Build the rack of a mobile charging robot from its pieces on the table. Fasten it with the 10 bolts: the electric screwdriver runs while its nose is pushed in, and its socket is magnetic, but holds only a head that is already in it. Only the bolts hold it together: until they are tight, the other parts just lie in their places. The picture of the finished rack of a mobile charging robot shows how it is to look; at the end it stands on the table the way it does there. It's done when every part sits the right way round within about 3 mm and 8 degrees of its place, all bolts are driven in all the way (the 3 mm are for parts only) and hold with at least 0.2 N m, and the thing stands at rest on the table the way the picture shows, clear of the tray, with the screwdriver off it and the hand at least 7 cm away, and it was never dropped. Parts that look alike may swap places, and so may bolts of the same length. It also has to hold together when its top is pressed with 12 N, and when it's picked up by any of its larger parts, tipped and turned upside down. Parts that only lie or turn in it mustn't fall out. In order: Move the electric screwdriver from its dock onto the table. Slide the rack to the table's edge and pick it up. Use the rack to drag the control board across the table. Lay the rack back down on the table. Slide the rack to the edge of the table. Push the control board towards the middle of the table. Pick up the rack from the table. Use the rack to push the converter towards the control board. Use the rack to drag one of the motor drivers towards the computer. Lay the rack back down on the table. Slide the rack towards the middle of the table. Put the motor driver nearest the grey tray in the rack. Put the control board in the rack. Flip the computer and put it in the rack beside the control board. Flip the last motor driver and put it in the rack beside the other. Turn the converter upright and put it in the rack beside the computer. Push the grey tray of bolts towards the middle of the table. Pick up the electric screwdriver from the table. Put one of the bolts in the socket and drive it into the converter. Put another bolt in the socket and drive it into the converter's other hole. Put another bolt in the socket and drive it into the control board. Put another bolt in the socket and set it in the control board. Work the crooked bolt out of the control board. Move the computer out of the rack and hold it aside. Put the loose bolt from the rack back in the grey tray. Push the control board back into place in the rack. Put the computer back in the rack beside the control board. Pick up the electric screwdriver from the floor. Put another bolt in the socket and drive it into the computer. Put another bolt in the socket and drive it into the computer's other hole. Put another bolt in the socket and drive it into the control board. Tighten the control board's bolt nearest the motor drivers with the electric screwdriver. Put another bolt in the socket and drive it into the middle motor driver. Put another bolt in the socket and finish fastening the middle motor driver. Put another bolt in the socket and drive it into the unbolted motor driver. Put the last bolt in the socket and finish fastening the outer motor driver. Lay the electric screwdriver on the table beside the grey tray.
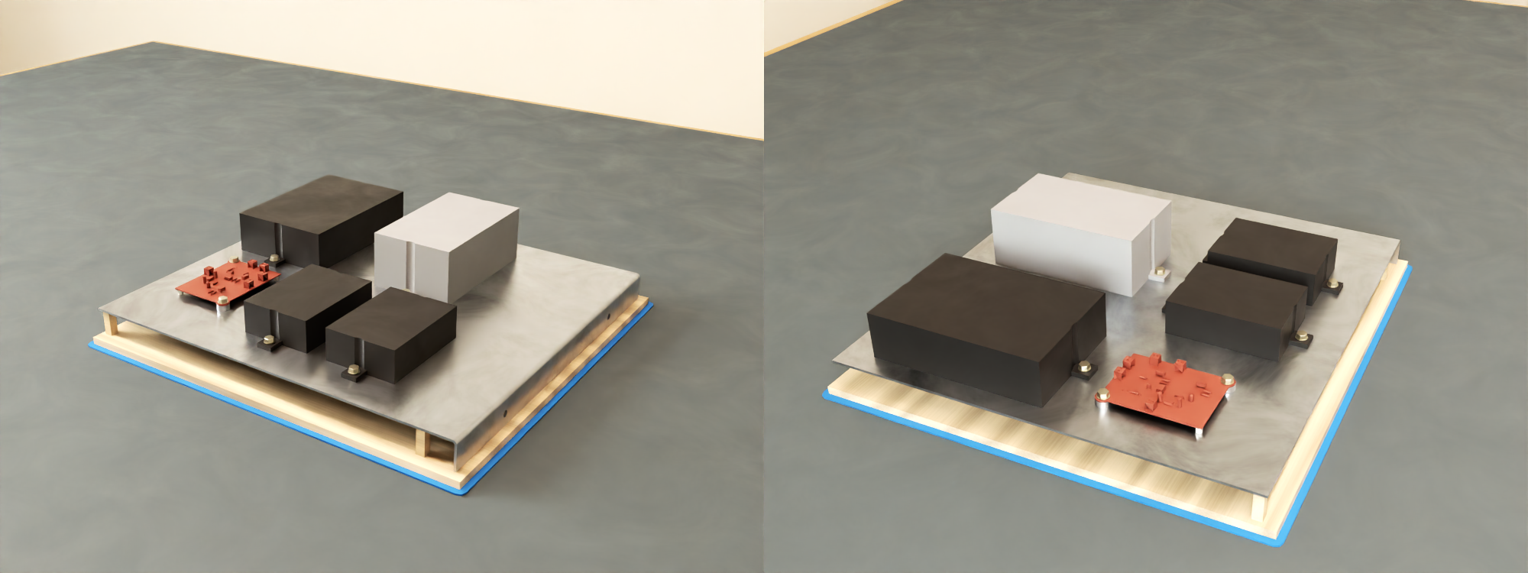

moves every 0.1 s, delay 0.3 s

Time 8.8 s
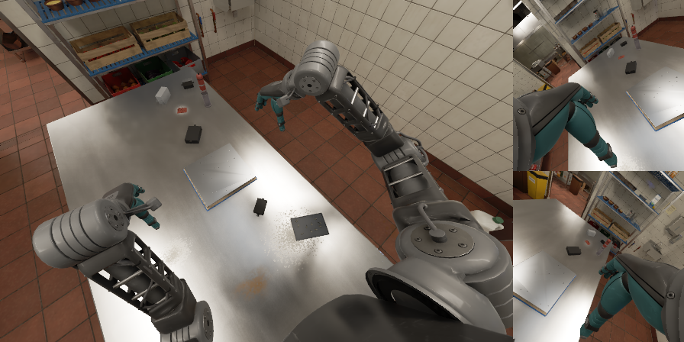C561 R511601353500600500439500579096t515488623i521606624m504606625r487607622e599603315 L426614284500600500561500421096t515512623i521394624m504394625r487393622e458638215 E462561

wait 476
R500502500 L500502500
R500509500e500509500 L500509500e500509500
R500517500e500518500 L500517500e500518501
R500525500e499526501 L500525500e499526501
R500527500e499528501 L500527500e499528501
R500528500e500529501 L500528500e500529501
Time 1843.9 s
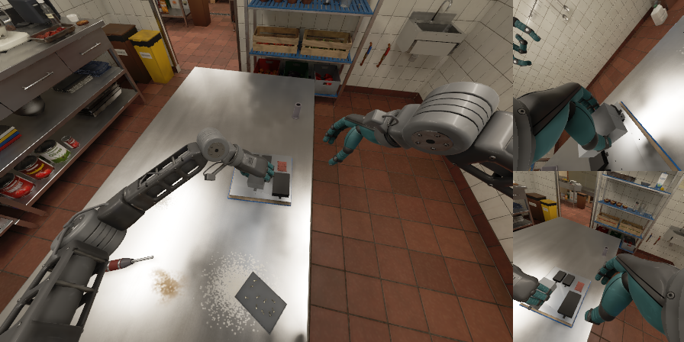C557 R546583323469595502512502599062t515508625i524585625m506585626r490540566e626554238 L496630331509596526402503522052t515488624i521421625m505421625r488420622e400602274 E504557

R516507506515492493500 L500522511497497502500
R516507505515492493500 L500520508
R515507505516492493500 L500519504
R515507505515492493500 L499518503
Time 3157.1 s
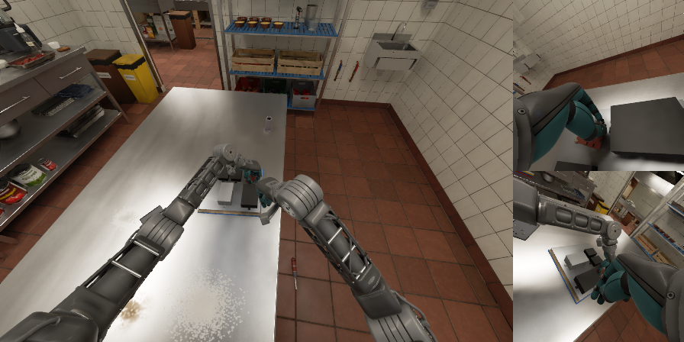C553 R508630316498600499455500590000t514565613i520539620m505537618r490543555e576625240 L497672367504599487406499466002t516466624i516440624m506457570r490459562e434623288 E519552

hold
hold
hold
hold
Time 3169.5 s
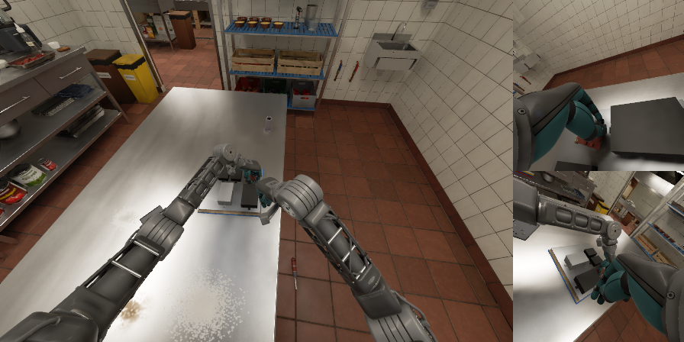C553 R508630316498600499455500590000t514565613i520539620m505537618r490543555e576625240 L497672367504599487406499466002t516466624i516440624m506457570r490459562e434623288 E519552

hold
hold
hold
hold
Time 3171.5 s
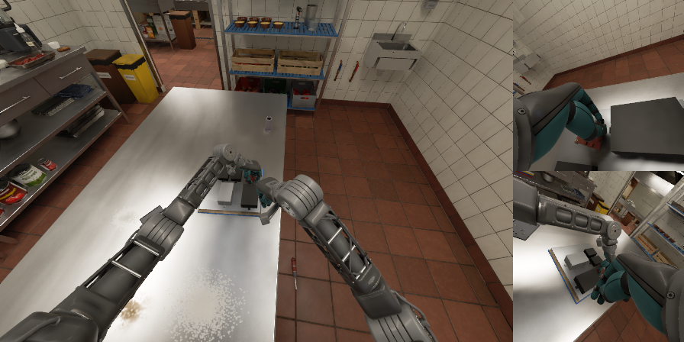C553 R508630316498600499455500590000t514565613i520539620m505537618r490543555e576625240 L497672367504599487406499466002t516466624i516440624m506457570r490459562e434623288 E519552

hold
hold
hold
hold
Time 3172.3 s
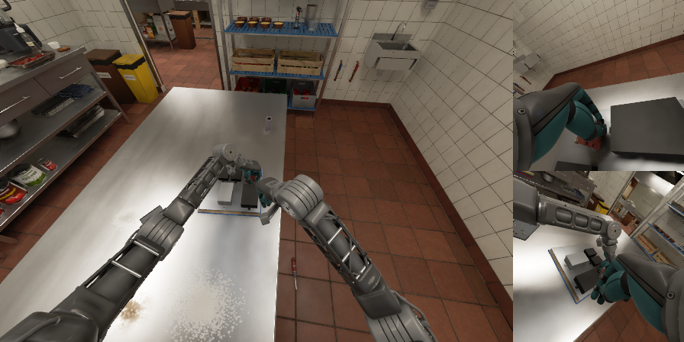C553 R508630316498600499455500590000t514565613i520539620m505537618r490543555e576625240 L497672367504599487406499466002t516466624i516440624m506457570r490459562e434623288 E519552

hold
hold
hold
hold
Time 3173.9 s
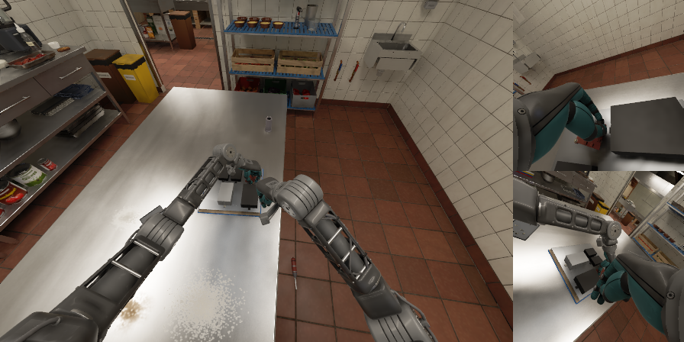C553 R508630316498600499455500590000t514565613i520539620m505537618r490543555e576625240 L497672367504599487406499466002t516466624i516440624m506457570r490459562e434623288 E519552

hold
hold
hold
hold
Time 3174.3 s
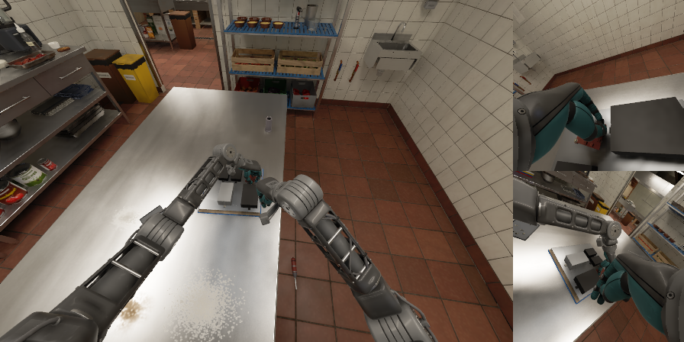C553 R508630316498600499455500590000t514565613i520539620m505537618r490543555e576625240 L497672367504599487406499466002t516466624i516440624m506457570r490459562e434623288 E519552

hold
hold
hold
hold
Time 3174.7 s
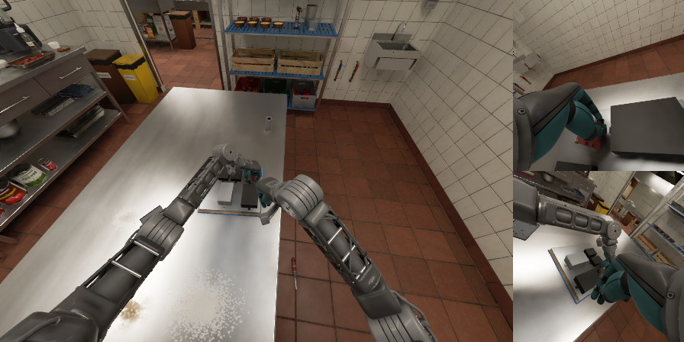C553 R508630316498600499455500590000t514565613i520539620m505537618r490543555e576625240 L497672367504599487406499466002t516466624i516440624m506457570r490459562e434623288 E519552

hold
hold
hold
hold
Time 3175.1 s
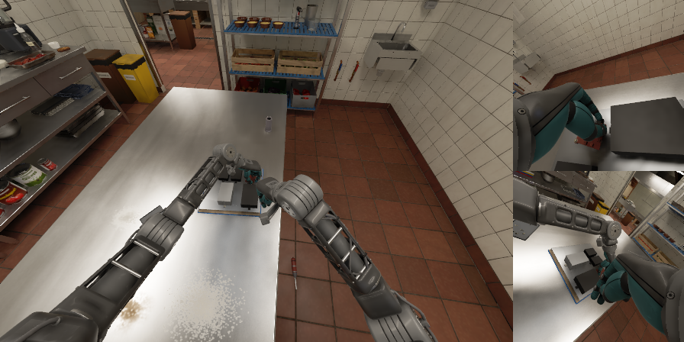C553 R508630316498600499455500590000t514565613i520539620m505537618r490543555e576625240 L497672367504599487406499466002t516466624i516440624m506457570r490459562e434623288 E519552

hold
hold
hold
hold
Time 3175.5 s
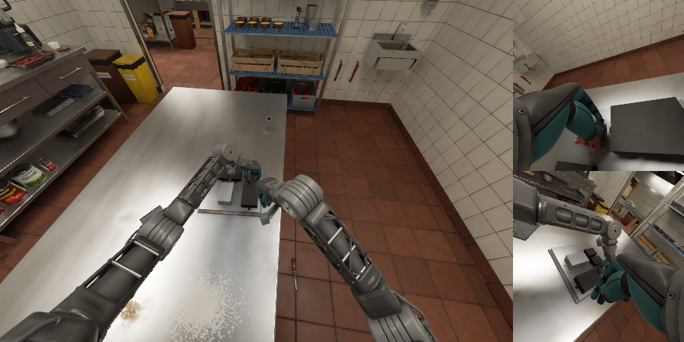C553 R508630316498600499455500590000t514565613i520539620m505537618r490543555e576625240 L497672367504599487406499466002t516466624i516440624m506457570r490459562e434623288 E519552

hold
hold
hold
hold
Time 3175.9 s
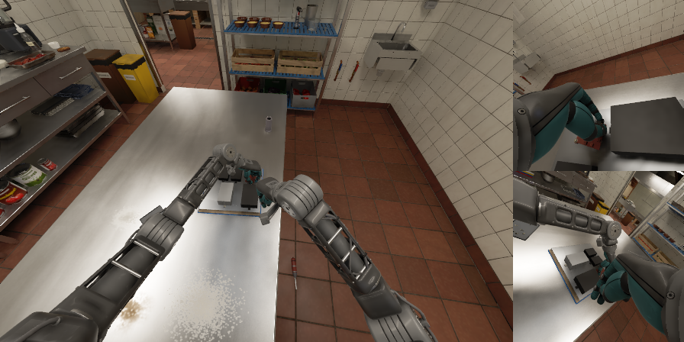C553 R508630316498600499455500590000t514565613i520539620m505537618r490543555e576625240 L497672367504599487406499466002t516466624i516440624m506457570r490459562e434623288 E519552

hold
hold
hold
hold
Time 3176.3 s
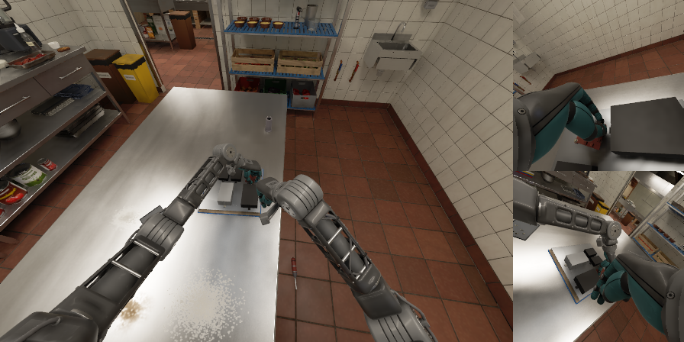C553 R508630316498600499455500590000t514565613i520539620m505537618r490543555e576625240 L497672367504599487406499466002t516466624i516440624m506457570r490459562e434623288 E519552

hold
hold
hold
hold
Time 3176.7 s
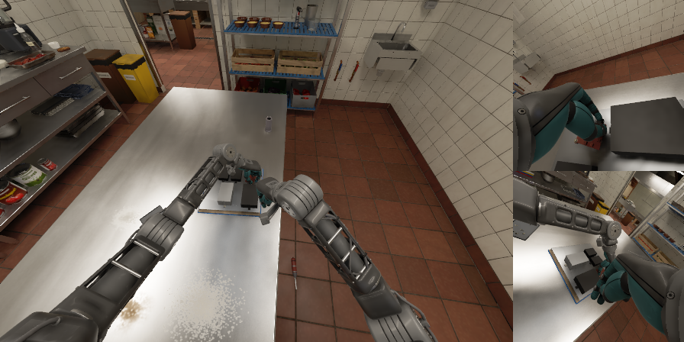C553 R508630316498600499455500590000t514565613i520539620m505537618r490543555e576625240 L497672367504599487406499466002t516466624i516440624m506457570r490459562e434623288 E519552

hold
hold
hold
hold
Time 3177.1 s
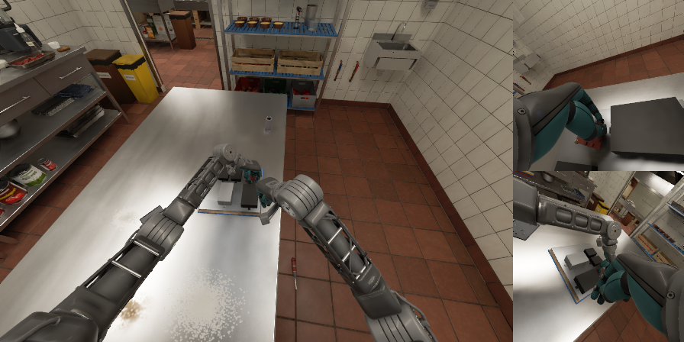C553 R508630316498600499455500590000t514565613i520539620m505537618r490543555e576625240 L497672367504599487406499466002t516466624i516440624m506457570r490459562e434623288 E519552

hold
hold
hold
hold
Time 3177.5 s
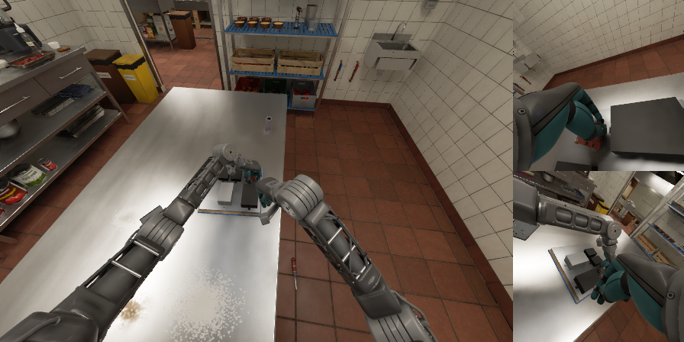C553 R508630316498600499455500590000t514565613i520539620m505537618r490543555e576625240 L497672367504599487406499466002t516466624i516440624m506457570r490459562e434623288 E519552

hold
hold
hold
hold
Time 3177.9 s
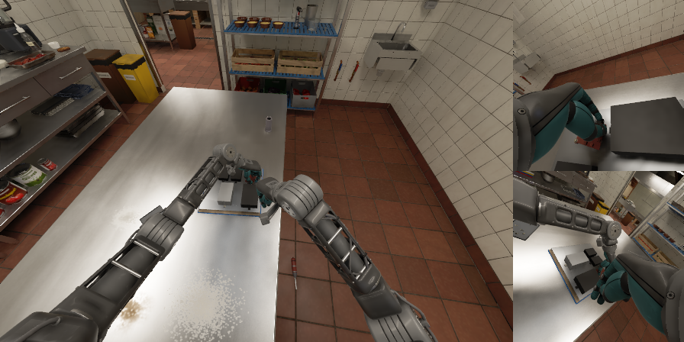C553 R508630316498600499455500590000t514565613i520539620m505537618r490543555e576625240 L497672367504599487406499466002t516466624i516440624m506457570r490459562e434623288 E519552

hold
hold
L500496500t499501500m500500501r500500501
L500492500t499502500i500499501m500500502r500501502
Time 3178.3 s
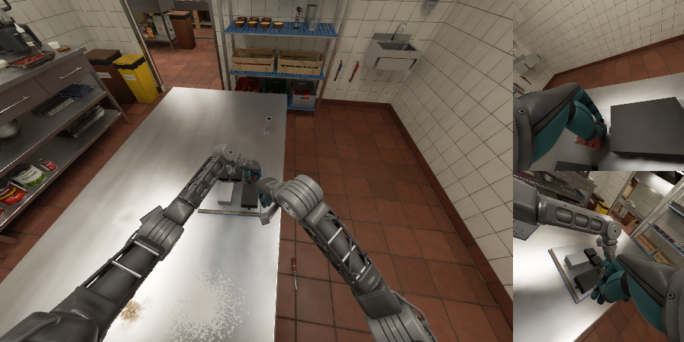C553 R508630316498600499455500590000t514565613i520539620m505537618r490543555e576625240 L497672367504599487406499466002t516466624i516440624m506457570r490459562e434623288 E519552

L500489501501500501500t499503500i499498501m500500504r500501504
L500487501502500503500
L501482502503500507500
L501478502505500510500
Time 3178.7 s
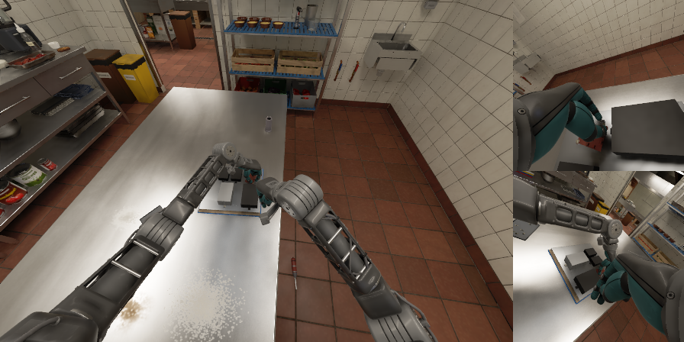C553 R508630316498600499455500590000t514565613i520539620m505537618r490543555e576625240 L497670367504599487406499466004t515467624i516439625m506457572r490460564e433623288 E519552

L501479503505500510500
L500484502504500508500
L500490501502500505500
hold
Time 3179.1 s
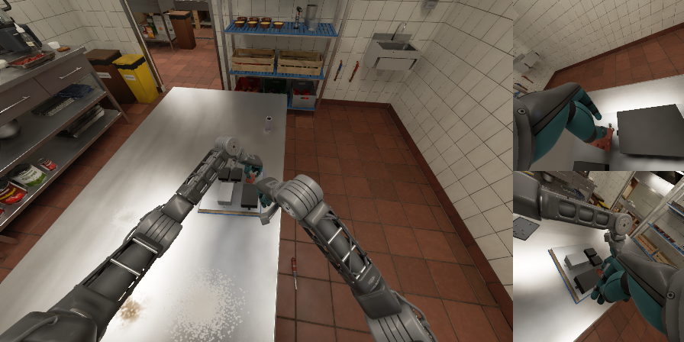C553 R508630316498600499455500590000t514565613i520539620m505537618r490543555e576625240 L497662368494600493407492466007t515469624i515438625m506457574r490460566e433621289 E519552

hold
hold
hold
hold
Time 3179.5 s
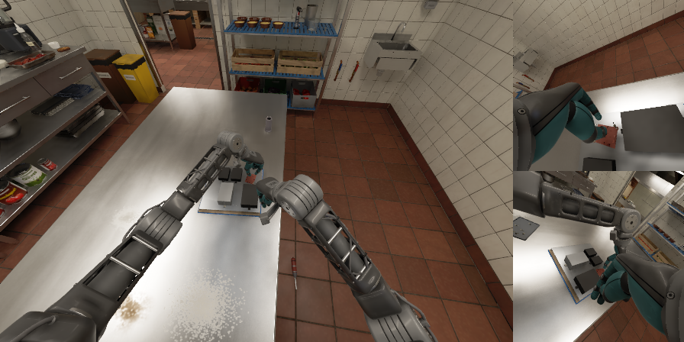C552 R508630316498600499455500590000t514565613i520539620m505537618r490543555e576625240 L497659369488599496407487465007t515469624i515438625m506457574r490460566e433619290 E519552

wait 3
Lt500505502i500492502
Lt500516503i499480503
Lt500531502i500465500
Lt500534498i500470497
Li501478496
Lt500515496
Lt500507498
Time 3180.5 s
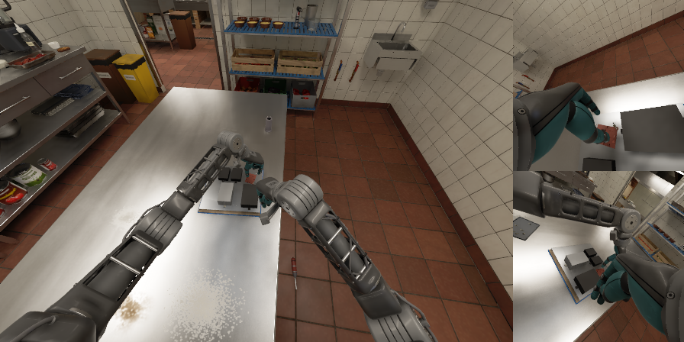C552 R508630316498600499455500590000t514565613i520539620m505537618r490543555e576625240 L497659369488599496407487465033t515485627i514416628m506457574r490460566e433619290 E519552

hold
Li500499500
hold
Lt500494501i499506501
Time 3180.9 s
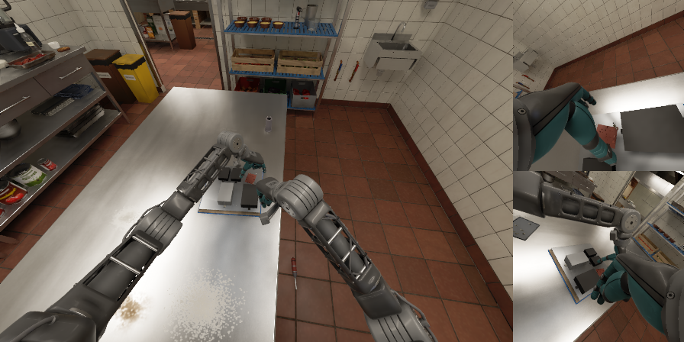C552 R508630316498600499455500590000t514565613i520539620m505537618r490543555e576625240 L497659369488599496407487465070t515511623i515395624m506457574r490460566e433619290 E519552

Lt501484501i500512502
Lt500484498i500513501
Lt500487494i500513494
Lt500489487i500512488
Lt501490485i501512483
Lt501488488i501510488
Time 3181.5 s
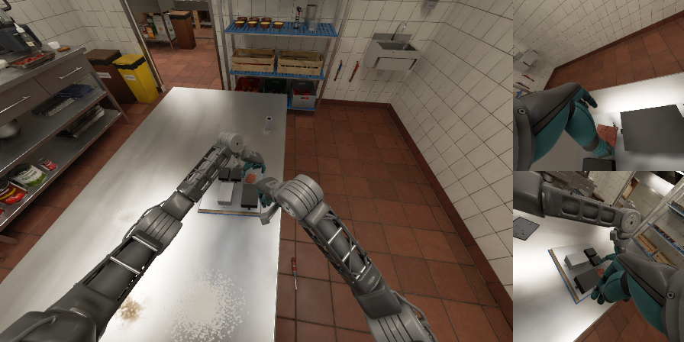C552 R508630316498600499455500590000t514565613i520539620m505537618r490543555e576625240 L497659369488599496407487465052t515498624i515406625m506457574r490460566e433619290 E519552

Lt501488494i501510494
Lt501490498i501510499
Lt501490500i501512500
Li501505500
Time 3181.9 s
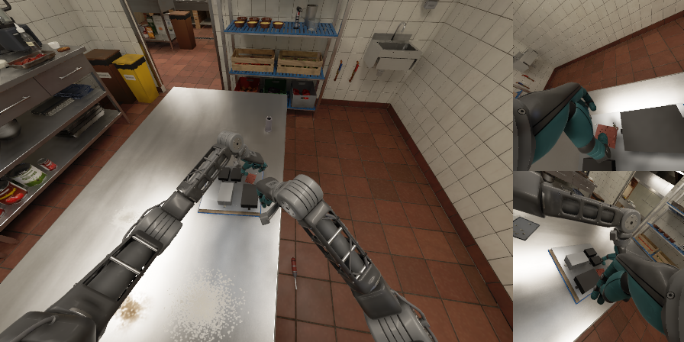C552 R508630316498600499455500590000t514565613i520539620m505537618r490543555e576625240 L497659369488599496407487465029t516484608i516423609m506457574r490460566e433619290 E519552

Li501505500
Lt500501500i500501500
Lt499504499i500504499m500500499r500500499
Lt500500498i501507498m500500497r500500497
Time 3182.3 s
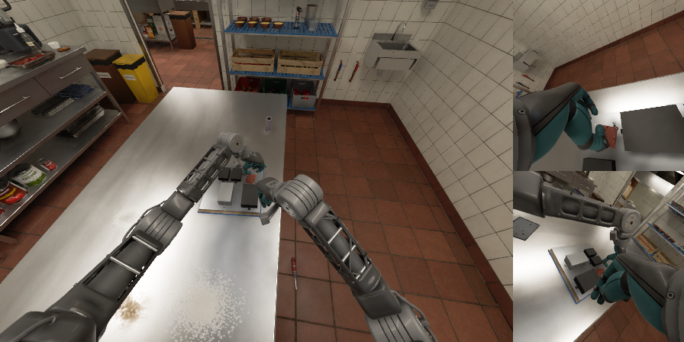C552 R508630316498600499455500590000t514565613i520539620m505537618r490543555e576625240 L497659369488599496407487465010t517471607i517435608m506457574r490460566e433619290 E519552

Lt500497498i501508497
Lt501495499i501505498m500500497r500500497
Lt500496499m500500497r500500497
Lt500499501i499494502m500500502r500500503
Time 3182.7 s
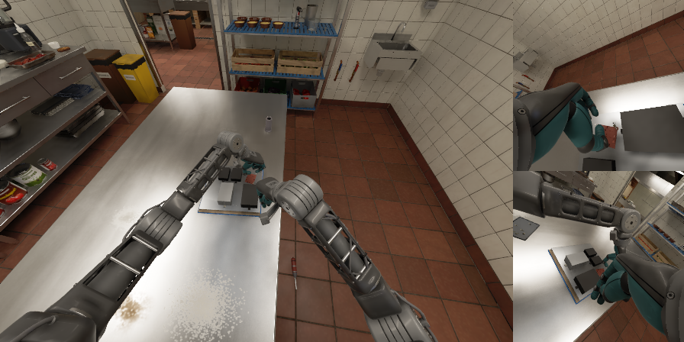C552 R508630316498600499455500590000t514565613i520539620m505537618r490543555e576625240 L497659369488599496407487465009t517472606i518439607m506457573r490460565e433619290 E519552

Lt500500502i499494503m500500502
hold
Lm500500502
hold
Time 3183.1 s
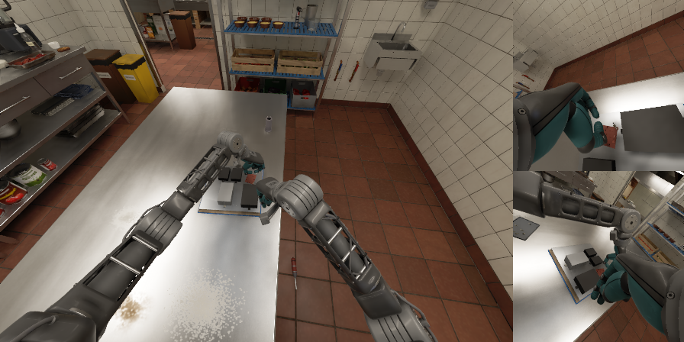C552 R508630316498600499455500590000t514565613i520539620m505537618r490543555e576625240 L497659369488599496407487465002t517467605i519443606m507457570r490460562e433619290 E519552

L500506500
L499513500
L499518499
L499518499
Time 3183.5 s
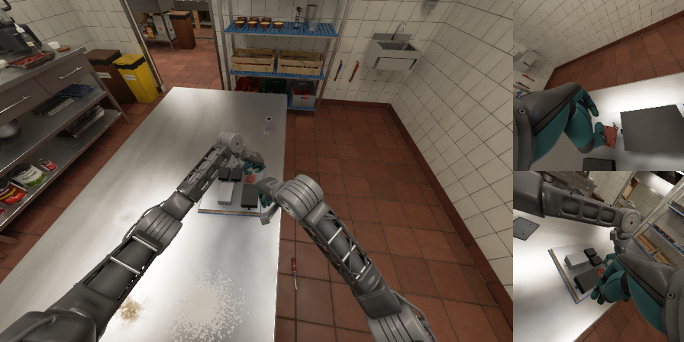C552 R508630316498600499455500590000t514565613i520539620m505537618r490543555e576625240 L497659369488599496407487465005t517468607i518438608m507457574r490460566e433619290 E519552

L499518500500501500500
L499517500
L500511500
L500505499
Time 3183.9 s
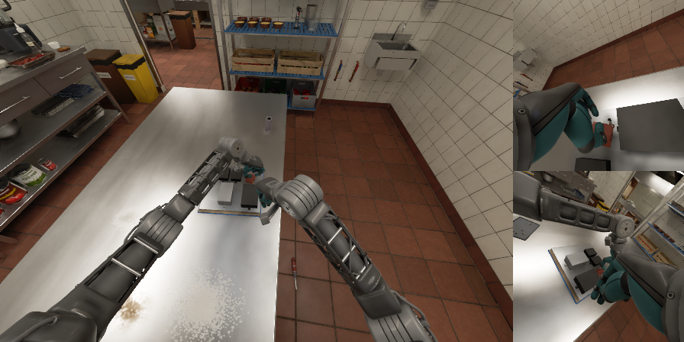C553 R508630316498600499455500590000t514565613i520539620m505537618r490543555e576625240 L497666369488599495407487465005t517468607i518438608m507457574r490460566e433621289 E519552

hold
hold
hold
hold
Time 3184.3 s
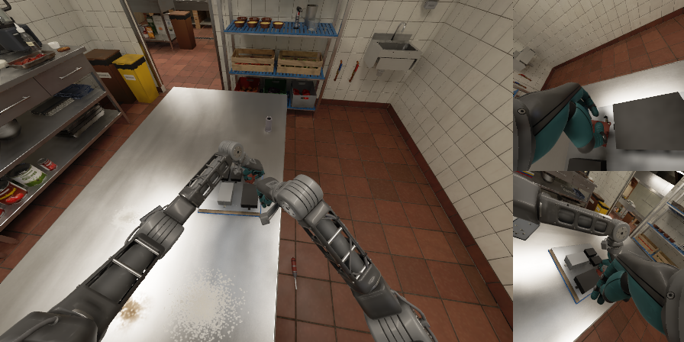C553 R508630316498600499455500590000t514565613i520539620m505537618r490543555e576625240 L497670368488599495407487466005t517468607i518438608m507457574r490460566e434622289 E519552

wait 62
L500501500
L501503499
L501504497
L501505496
L501505497
L501506497
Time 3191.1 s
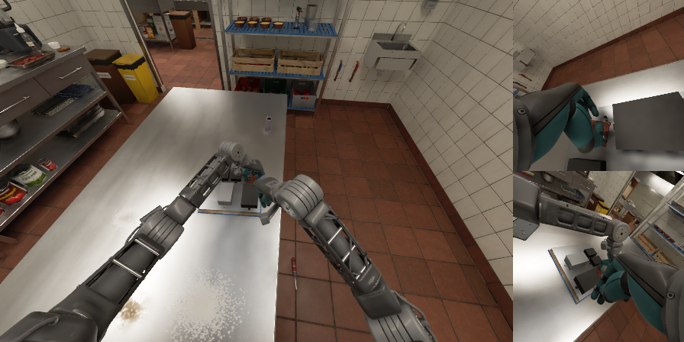C552 R508630316498600499455500590000t514565613i520539620m505537618r490543555e576625240 L497670368488599496407487466005t517468607i518438608m507457574r490460566e434622289 E519552

L501506498
L500505498
L500503499
L500502500
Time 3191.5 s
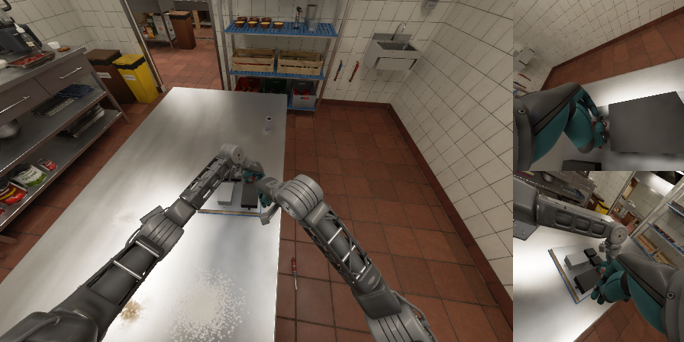C552 R508630316498600499455500590000t514565613i520539620m505537618r490543555e576625240 L497672367488599496407487466005t517468607i518438608m507457574r490460566e433623288 E519552

L500503501
hold
L500502500
L500502500
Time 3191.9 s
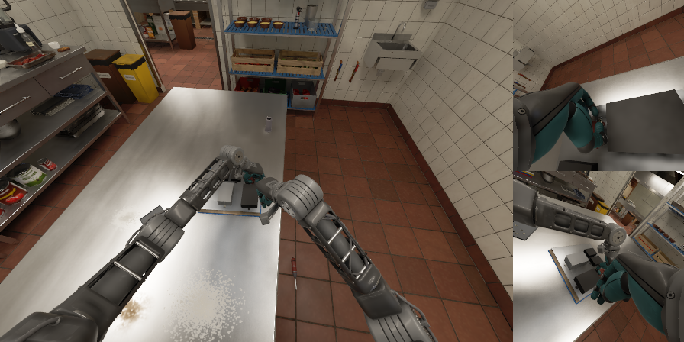C553 R508630316498600499455500590000t514565613i520539620m505537618r490543555e576625240 L497674367488599496407487466005t517468607i518438608m507457574r490460566e433624287 E519552

L500503500
L500503500
L500503500
hold
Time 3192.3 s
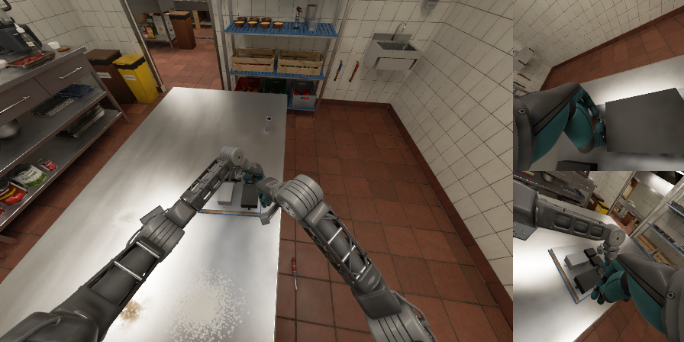C552 R508630316498600499455500590000t514565613i520539620m505537618r490543555e576625240 L497675367488599496407487466005t517468607i518438608m507457574r490460566e434624287 E519552

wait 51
Lt500499500i500501500
Lt500497499i500503499m500500499r500500499
Lm500500497r500500497
hold
Lm500500497r500500497
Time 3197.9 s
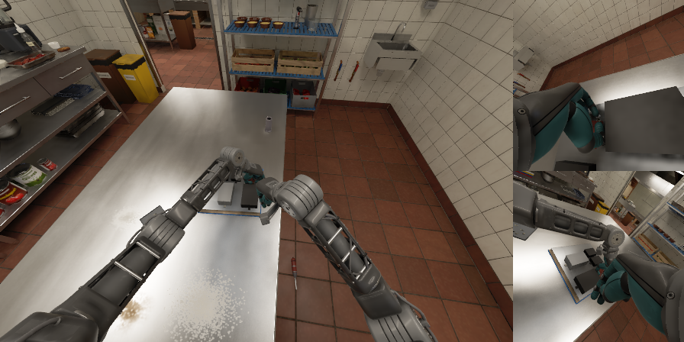C552 R508630316498600499455500590000t514565613i520539620m505537618r490543555e576625240 L497676367488599496407487466005t517467607i518438608m507457574r490460566e434624287 E519552

Lm500500498r500499498
Lt500499500m500499498r500499498
Li500501500
hold
Lt500499500i500501500r500500499
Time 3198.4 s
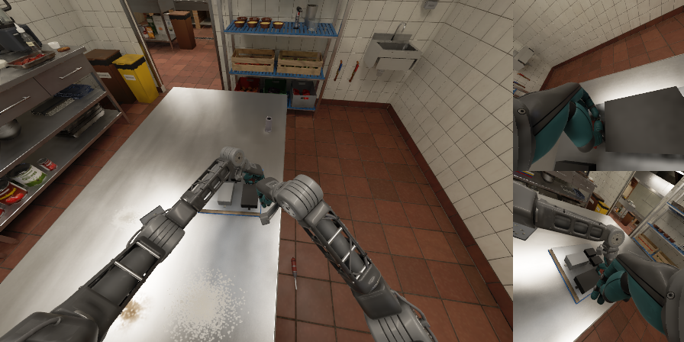C552 R508630316498600499455500590000t514565613i520539620m505537618r490543555e576625240 L497676367488599496407487466001t517464606i518441607m507456569r490459561e434624287 E519552

Li500501500
hold
Lt500499499i500501499
hold
Li500501500
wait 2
Li500501500
hold
Lt500499501
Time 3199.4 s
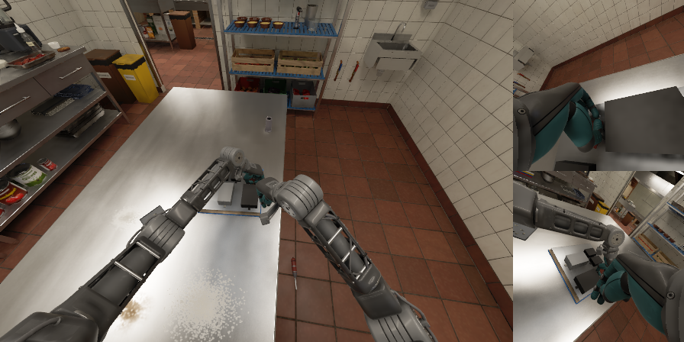C552 R508630316498600499455500590000t514565613i520539620m505537618r490543555e576625240 L497676367488599496407487466000t518463605i518443607m507456569r490459560e434624287 E519552

hold
Lt500499500
Li500501500
hold
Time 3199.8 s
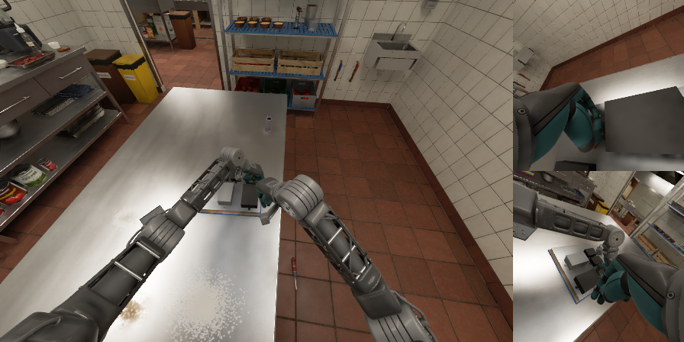C552 R508630316498600499455500590000t514565613i520539620m505537618r490543555e576625240 L497676367488599496407487466000t518462605i519443607m507456569r490459560e434624287 E519552

Lt500499500
Li500501499
hold
hold
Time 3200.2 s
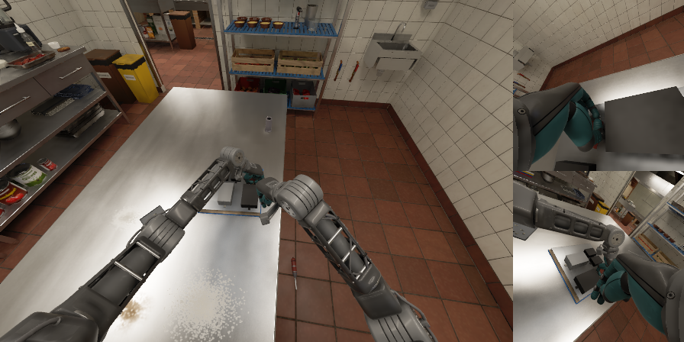C552 R508630316498600499455500590000t514565613i520539620m505537618r490543555e576625240 L497676367488599496407487466000t518462605i519443607m507456569r490459560e434624287 E519552

Li500501500
hold
hold
hold
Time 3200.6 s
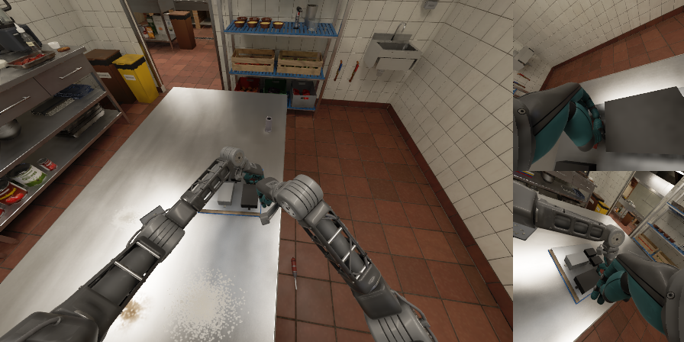C552 R508630316498600499455500590000t514565613i520539620m505537618r490543555e576625240 L497676367488599496407487466000t518461605i519444607m507456569r490459560e434624287 E519552

hold
hold
hold
hold
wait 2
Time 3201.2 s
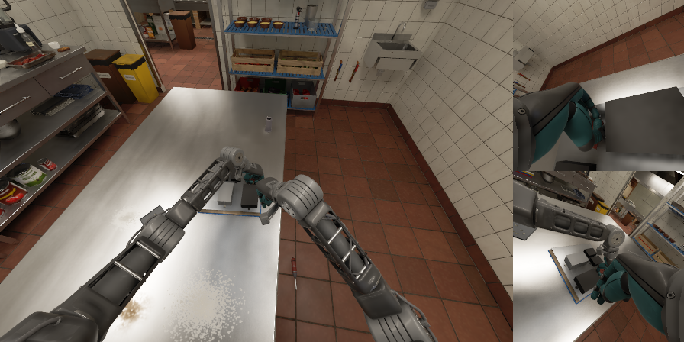C552 R508630316498600499455500590000t514565613i520539620m505537618r490543555e576625240 L497676367488599496407487466000t518461605i519444607m507456569r490459560e434624287 E519552

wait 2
L500499500
hold
L500498500t500499499
L501497500t500499500i500501500
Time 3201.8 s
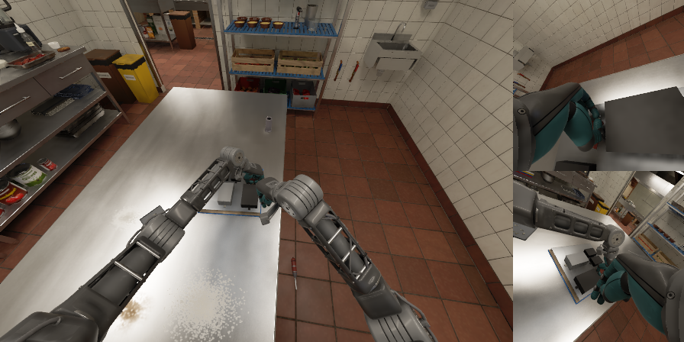C552 R508630316498600499455500590000t514565613i520539620m505537618r490543555e576625240 L497676367488599496407487466000t518461605i519444607m507456569r490459560e434624287 E519552

L501497500
L501497500
L500497500
L500497501
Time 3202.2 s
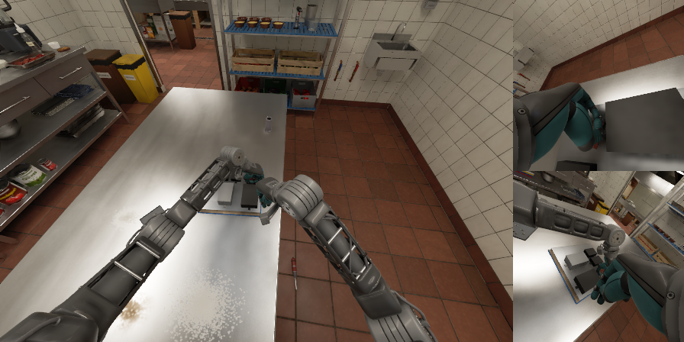C553 R508630316498600499455500590000t514565613i520539620m505537618r490543555e576625240 L497675367488599496407487466000t518461605i519444607m507456569r490459560e434624287 E519552

L501497501t500499500i500501500
L501497500
L500500500
Lt500499500i500501500
